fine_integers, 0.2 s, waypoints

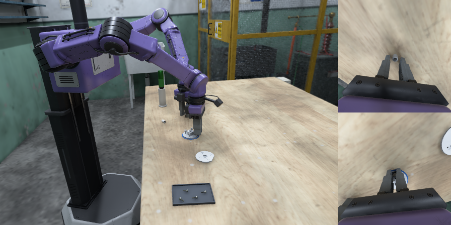R 574 -114 25, 3 -1 -100, -6 -100 1, 13. L 491 65 22, 0 0 -100, 92 -40 0, 27. Camera 683 -969 469, -24 89 -38, 97 24 -5
57418,-11368,2521,31332,-963,462,1326,49102,6536,2168,-26276,-17197,-7,2703

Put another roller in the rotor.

57449,-11357,2591,31333,-960,467,833,48989,6482,1795,-26217,-17298,-15,2239
